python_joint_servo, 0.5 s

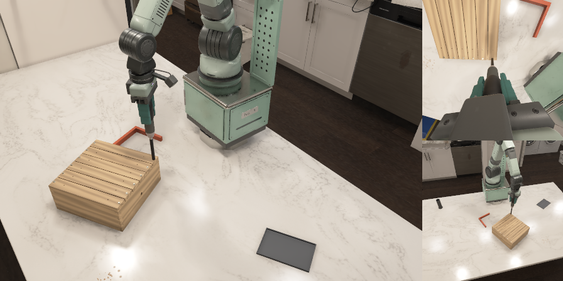R joints -23 15 -9 126 5 40 58, 349 68 274, -1 1 -100, -73 -68 0, 34. Camera 762 914 913, -48 -62 -62, -79 61 0
arm.servo_j([-0.406, 0.263, -0.159, 2.193, 0.079, 0.703, 1.007])
arm.gripper.move(0.034)

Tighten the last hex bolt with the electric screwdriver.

arm.servo_j([-0.409, 0.268, -0.158, 2.202, 0.079, 0.683, 1.009])
arm.gripper.move(0.000)
